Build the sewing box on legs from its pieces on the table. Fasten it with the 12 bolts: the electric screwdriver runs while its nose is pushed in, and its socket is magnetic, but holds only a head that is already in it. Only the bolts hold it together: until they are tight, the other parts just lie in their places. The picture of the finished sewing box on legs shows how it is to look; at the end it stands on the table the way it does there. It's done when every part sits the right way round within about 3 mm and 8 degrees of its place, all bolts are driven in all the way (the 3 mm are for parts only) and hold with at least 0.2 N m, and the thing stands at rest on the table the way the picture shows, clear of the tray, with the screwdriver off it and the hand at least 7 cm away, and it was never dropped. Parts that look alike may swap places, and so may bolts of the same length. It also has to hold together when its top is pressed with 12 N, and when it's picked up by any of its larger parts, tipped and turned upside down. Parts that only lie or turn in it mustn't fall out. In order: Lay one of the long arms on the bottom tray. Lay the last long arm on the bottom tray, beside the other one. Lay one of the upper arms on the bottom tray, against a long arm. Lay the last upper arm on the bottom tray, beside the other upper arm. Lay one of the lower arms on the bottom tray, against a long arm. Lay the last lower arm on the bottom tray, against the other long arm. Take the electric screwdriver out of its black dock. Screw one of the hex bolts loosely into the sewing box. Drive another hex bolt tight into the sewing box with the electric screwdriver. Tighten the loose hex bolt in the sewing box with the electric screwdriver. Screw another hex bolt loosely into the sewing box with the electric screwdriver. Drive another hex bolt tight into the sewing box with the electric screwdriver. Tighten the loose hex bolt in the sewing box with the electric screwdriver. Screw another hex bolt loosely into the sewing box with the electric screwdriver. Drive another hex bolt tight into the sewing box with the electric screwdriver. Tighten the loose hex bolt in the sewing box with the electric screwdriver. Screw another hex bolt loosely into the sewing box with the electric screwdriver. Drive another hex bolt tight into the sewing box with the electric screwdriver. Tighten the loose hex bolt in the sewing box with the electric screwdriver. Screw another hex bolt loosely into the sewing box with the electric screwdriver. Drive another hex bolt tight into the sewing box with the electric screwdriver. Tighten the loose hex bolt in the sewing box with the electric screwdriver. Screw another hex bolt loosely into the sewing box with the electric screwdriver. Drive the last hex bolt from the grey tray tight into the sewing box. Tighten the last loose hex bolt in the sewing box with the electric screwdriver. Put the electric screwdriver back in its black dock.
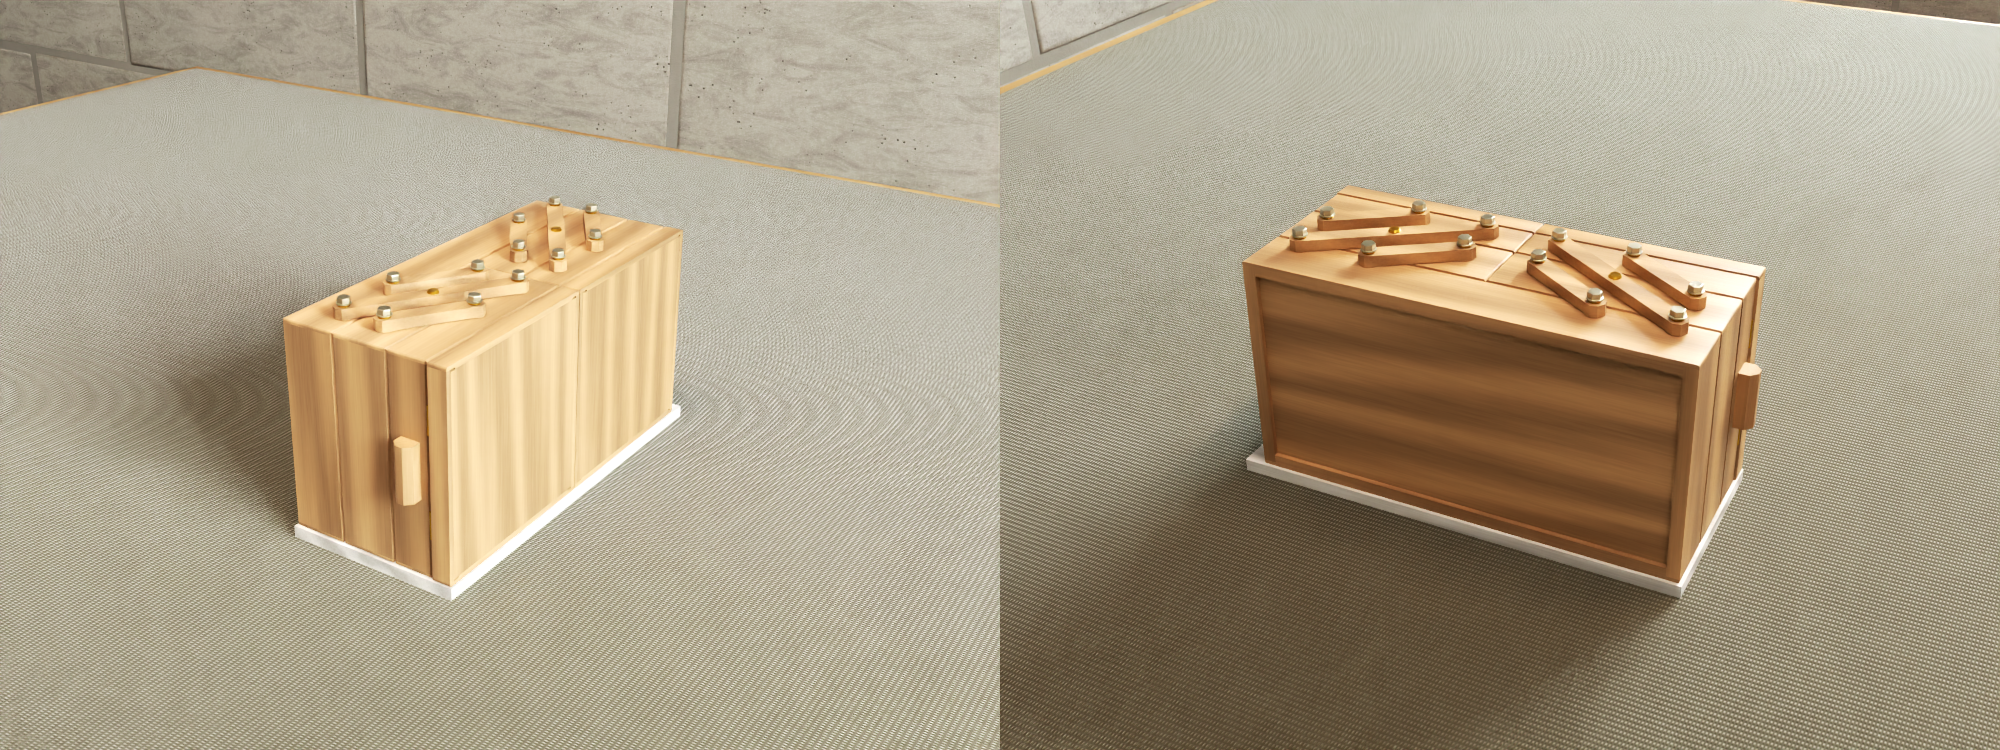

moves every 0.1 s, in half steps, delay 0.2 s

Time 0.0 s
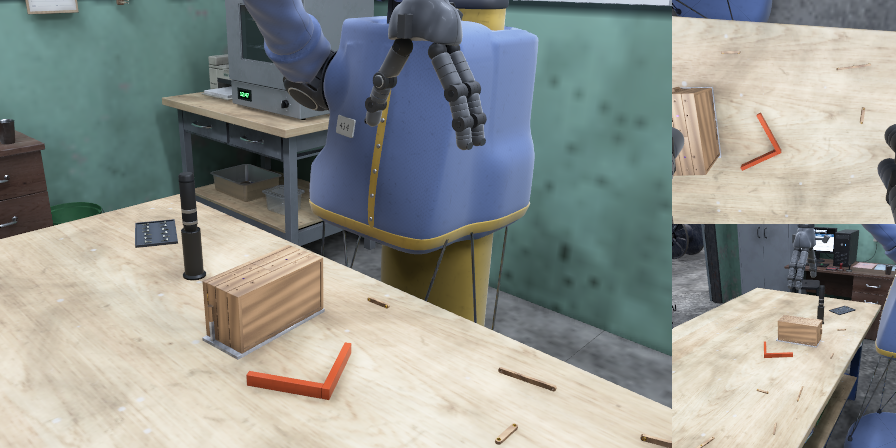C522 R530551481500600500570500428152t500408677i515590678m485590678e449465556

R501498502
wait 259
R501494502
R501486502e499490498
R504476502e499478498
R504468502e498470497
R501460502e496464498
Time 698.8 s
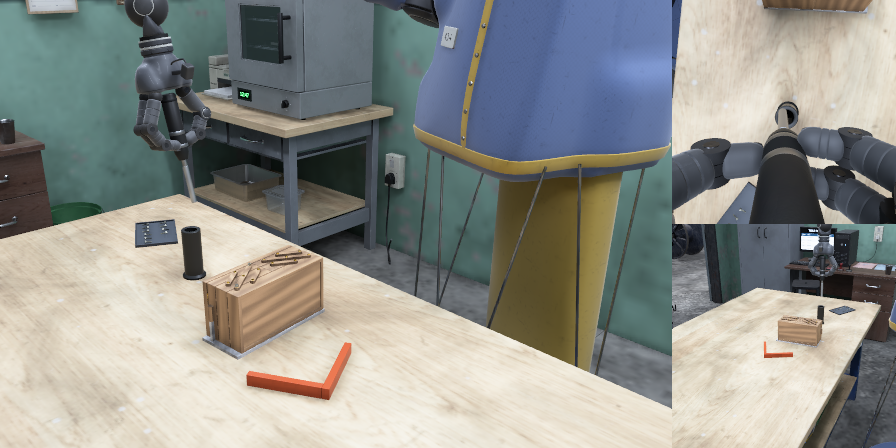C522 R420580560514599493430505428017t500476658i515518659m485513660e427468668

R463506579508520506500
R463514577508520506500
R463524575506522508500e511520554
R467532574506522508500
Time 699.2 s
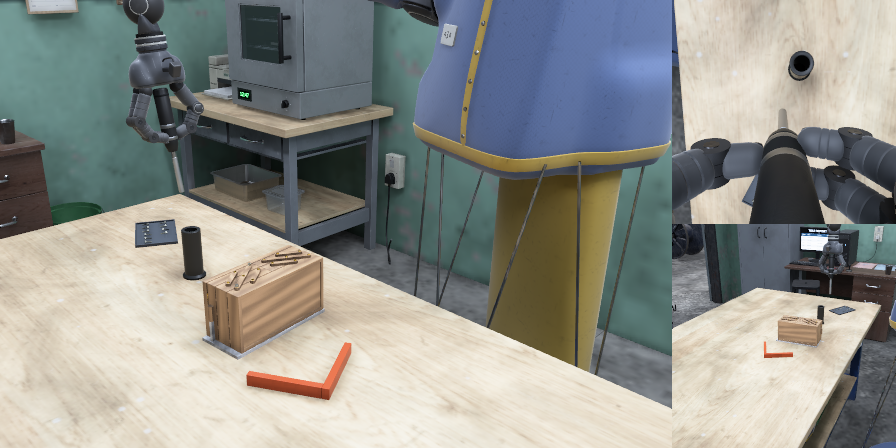C522 R411583578510599496420505440017t500476658i515518659m485513660e430470682

R469542570506522508500
R471552564506522508500e507532540
R473560560504520506500
R475562556504520508500
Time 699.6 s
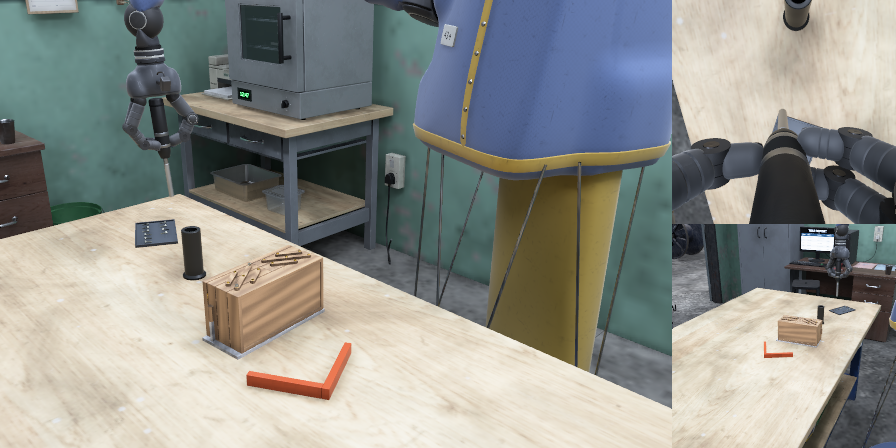C522 R404592592505600498412503453017t500476658i515518660m485513660e432475693

R477564554504520508500e502536530
R481564550504520508500
R483554542502516506500e504546530
R487542534502512506500
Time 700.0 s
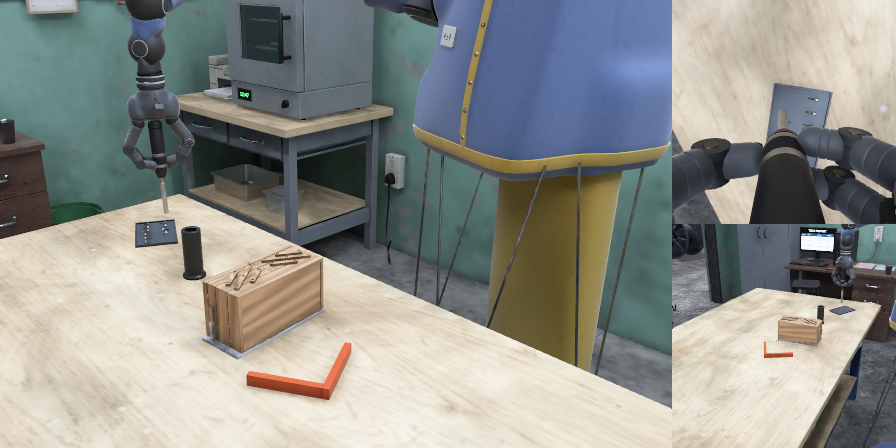C522 R398609605500600501405500469017t500476658i515518660m485513659e432483699

R492524522500508504500t500513493
R498508508500504502500
hold
hold
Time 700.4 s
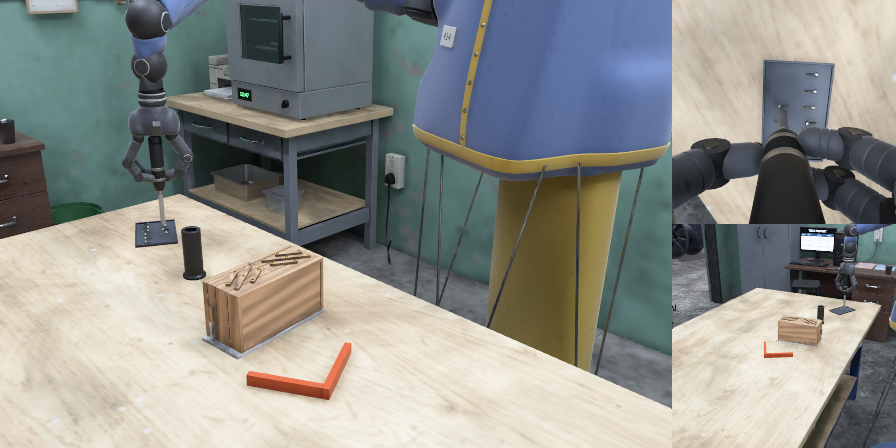C522 R396614609498600501404498473017t500476658i515518660m485513659e433489703

hold
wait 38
Ri500488496
hold
hold
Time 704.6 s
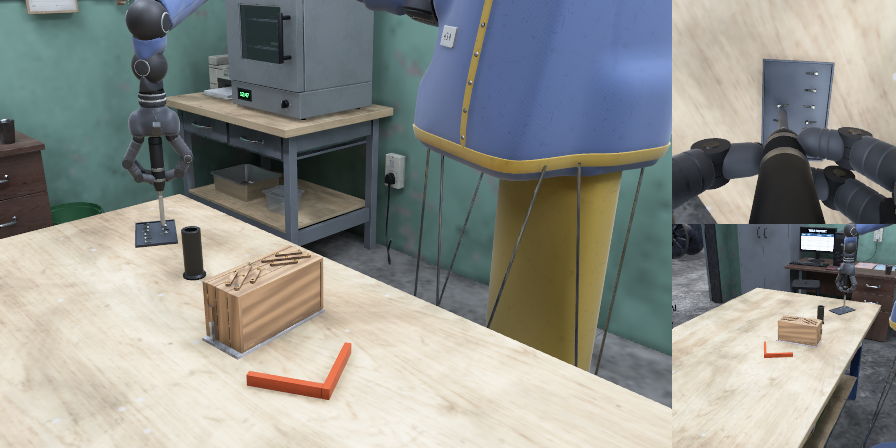C522 R396614609498600501404498473017t500476658i515518660m485513659e433489703

hold
hold
hold
hold
hold
Rm500492496
hold
hold
hold
hold
Ri500488495
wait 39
R506500498
R512510494
